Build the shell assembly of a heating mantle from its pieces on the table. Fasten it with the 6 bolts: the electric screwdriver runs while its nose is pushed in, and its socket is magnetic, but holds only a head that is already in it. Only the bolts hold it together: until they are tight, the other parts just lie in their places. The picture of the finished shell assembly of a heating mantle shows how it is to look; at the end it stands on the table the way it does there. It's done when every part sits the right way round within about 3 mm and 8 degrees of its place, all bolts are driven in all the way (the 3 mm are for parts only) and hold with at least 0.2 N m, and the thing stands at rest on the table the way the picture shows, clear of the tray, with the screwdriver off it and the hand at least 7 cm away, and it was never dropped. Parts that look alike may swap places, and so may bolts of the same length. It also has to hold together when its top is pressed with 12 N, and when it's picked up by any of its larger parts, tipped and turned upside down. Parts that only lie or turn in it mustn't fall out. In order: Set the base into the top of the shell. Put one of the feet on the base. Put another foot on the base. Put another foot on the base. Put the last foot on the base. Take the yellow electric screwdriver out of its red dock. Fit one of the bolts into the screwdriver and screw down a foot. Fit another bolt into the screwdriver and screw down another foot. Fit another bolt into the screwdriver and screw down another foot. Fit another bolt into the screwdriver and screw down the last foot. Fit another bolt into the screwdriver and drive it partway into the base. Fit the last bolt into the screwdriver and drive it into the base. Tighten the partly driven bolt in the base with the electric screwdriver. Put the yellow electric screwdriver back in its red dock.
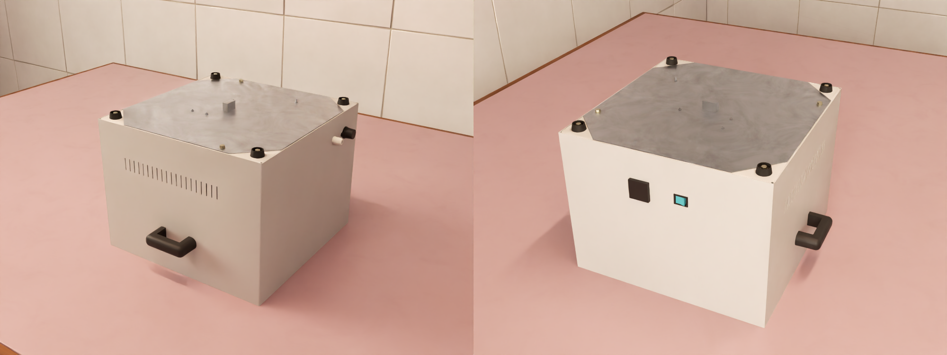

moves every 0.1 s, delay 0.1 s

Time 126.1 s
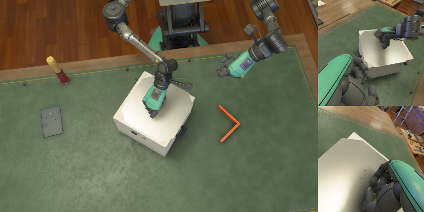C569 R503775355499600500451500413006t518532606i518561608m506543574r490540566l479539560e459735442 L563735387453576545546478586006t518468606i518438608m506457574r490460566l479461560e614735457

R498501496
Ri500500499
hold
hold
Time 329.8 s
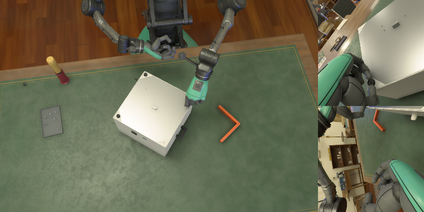C569 R521761428586476544548566443012t518528606i517566607m507543574r490541566l479539560e421778491 L538775367500600500536500593007t517469606i519440608m507456569r490459561l479460555e581740465

Ll500501503
Lm500500503r500501503l500501503
L500498500r500501503
L500496500m500500502
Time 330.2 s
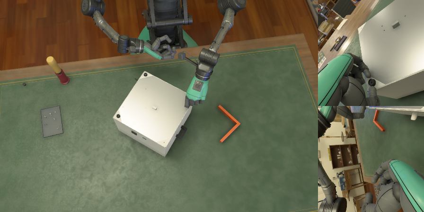C569 R521761428586476544548566443012t518528606i517566607m507543574r490541566l479539560e421778491 L538775367500600500536500593010t517471606i518435608m507457573r490459563l479461558e581740465

L500494500
L500492500r500500501
L502490499
L508490496
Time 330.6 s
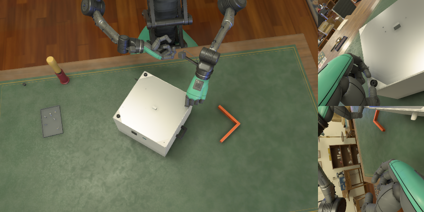C569 R521761428586476544548566443012t518528606i517566607m507543574r490541566l479539560e421778491 L538772367500600500536500593010t517471606i518435608m507457574r490460566l479461559e581738465

L513491495
L513493495
L510496496
hold
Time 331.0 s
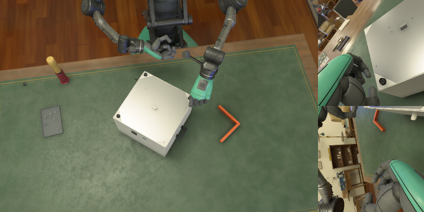C569 R521761428586476544548566443012t518528606i517566607m507543574r490541566l479539560e421778491 L543769365499600500536500593010t517471606i518435608m507457574r490460566l479461559e582736465

L501499499
hold
hold
hold
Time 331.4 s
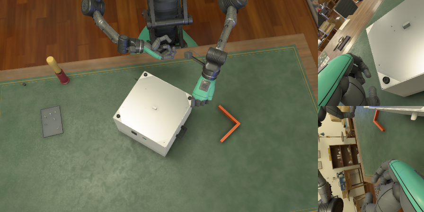C569 R521761428586476544548566443012t518528606i517566607m507543574r490541566l479539560e421778491 L544769365500600500536500593010t517471606i518435608m507457574r490460566l479461559e581735465

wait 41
L500498501
R500498500 L500492501
R500495500 L500483503
R500490500 L499471514
R500487500 L498467527
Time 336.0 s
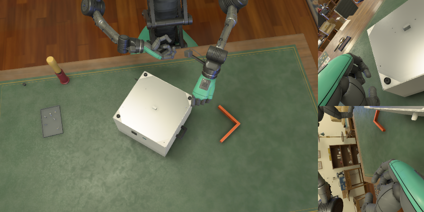C569 R521760428586476544548566443012t518528606i517566607m507543574r490541566l479539560e421778490 L543766365499600500537500593010t517471606i518435608m507457574r490460566l479461559e582734464

R500486501 L497477542
R500486501 L495491553e538518516
R500486501 L494499557
R499486501 L492500555
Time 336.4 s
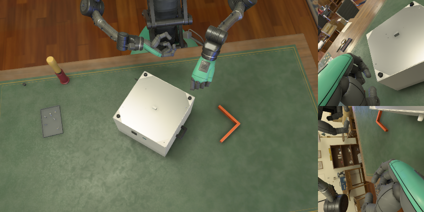C569 R520754428586476544548566443012t518528606i517566607m507543574r490541566l479539560e420776488 L541756384500600499536501593010t517471606i518435608m507457574r490460566l479461559e598741471

R499488500 L492501550
R499489500 L494501543
R500492500 L496501531
R501495500 L497500519
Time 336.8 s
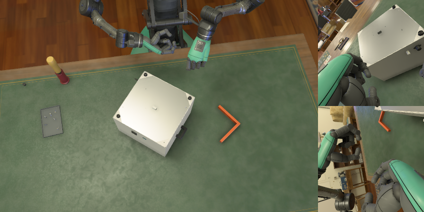C569 R520749428586476544548566443012t518528606i517566607m507543574r490541566l479539560e420775487 L539756401500600499536501593010t517471606i518435608m507457574r490460566l479461559e604745476

L498500509
hold
hold
hold
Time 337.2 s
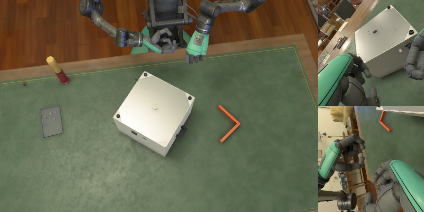C569 R520748428586476544548566443012t518528606i517566607m507543574r490541566l479539560e420775486 L538756406500600500536500593010t517471606i518435608m507457574r490460566l479461559e606746477

hold
B501499498
B504491491
B509479479
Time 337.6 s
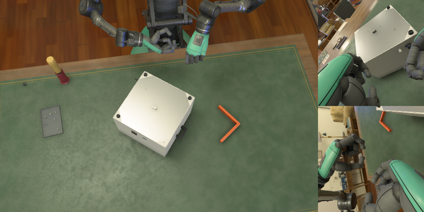C569 R519748428587476543547566442012t518528606i517566607m507543574r490541566l479539560e418775487 L536756406499600500537500593010t517471606i518435608m507457574r490460566l479461559e604746475

B514467466
B519456455
L495501498500500499500 B522448447
B524443442
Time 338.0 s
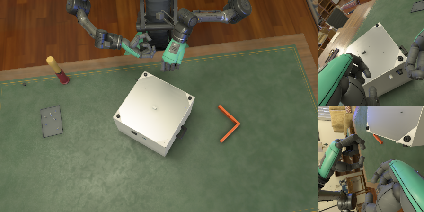C569 R489748418591476533540566437012t518528606i517566607m507543574r490541566l479539560e396775489 L503756394500600500548500587010t517471606i518435608m507457574r490460566l479461559e579746455

R499499501 B523442440
B523444442
B520450448
B518459458
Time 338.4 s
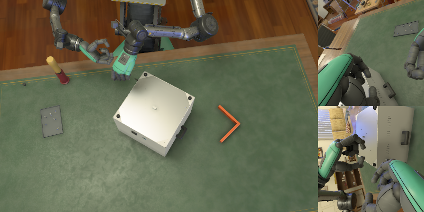C569 R451748412595475519531566431012t518528606i517566607m507543574r490541566l479539560e374775495 L462756386500600500561500579010t517471606i518435608m507457574r490460566l479461559e551746437

B513471469
B508484482
hold
hold
